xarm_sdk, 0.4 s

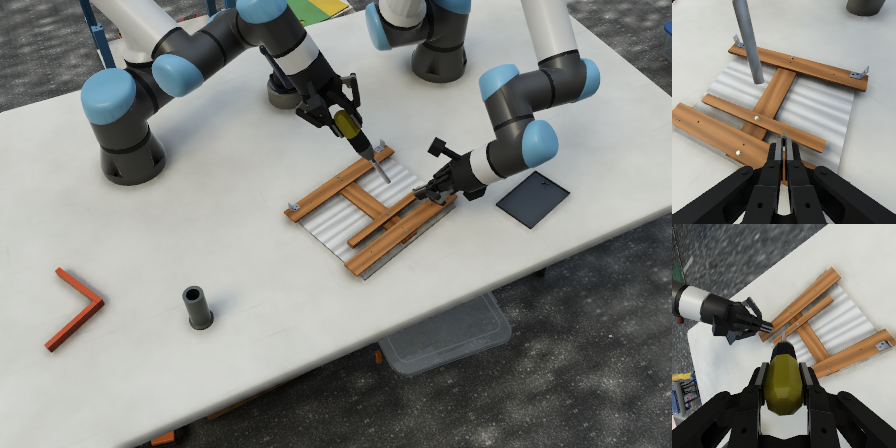R 399 -27 251, 36 41 -84, -27 -82 -51, 33. L 499 113 82, -48 -48 -73, -66 75 -5, 2. Camera 1210 -422 1073, -56 26 -78, 43 90 -1
right.set_servo_cartesian([398.6, -26.7, 250.8, -148.8, -10.5, -24.4])
right.set_gripper_position(333)
left.set_servo_cartesian([498.7, 113.5, 81.6, -176.2, -42.6, -141.0])
left.set_gripper_position(21)

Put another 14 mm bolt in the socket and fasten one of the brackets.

right.set_servo_cartesian([398.3, -27.3, 251.7, -148.3, -10.5, -24.5])
right.set_gripper_position(221)
left.set_servo_cartesian([483.2, 72.9, 95.3, -179.9, -47.8, -130.4])
left.set_gripper_position(1)
